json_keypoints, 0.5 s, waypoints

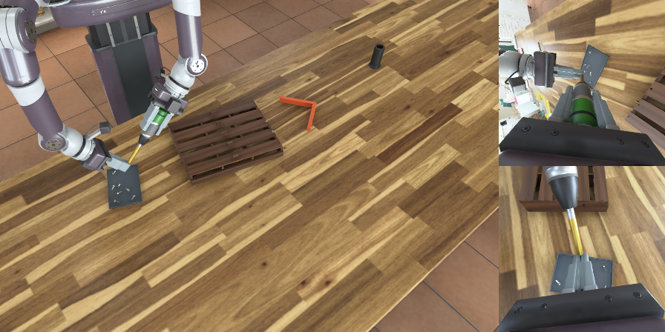R 409 -207 87, 11 61 -79, 99 0 14, 1. L 396 -101 178, 9 -71 -70, 10 71 -70, 33. Base. Camera 1247 -292 1022, -54 33 -77, 51 86 1
{"right": {"points": [395.4, -280.0, 181.8, 398.3, -207.2, 85.9, 419.1, -207.2, 88.8]}, "left": {"points": [385.1, -15.7, 262.4, 398.3, -81.8, 159.5, 393.0, -119.4, 196.7]}, "base": [0.0, 0.0, 0.000]}

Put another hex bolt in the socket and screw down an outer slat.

{"right": {"points": [394.9, -279.3, 182.5, 398.1, -205.5, 87.3, 417.9, -205.5, 90.1]}, "left": {"points": [385.2, -13.0, 264.7, 396.9, -90.1, 172.9, 394.7, -105.2, 187.8]}, "base": [-0.1, 0.1, 0.000]}
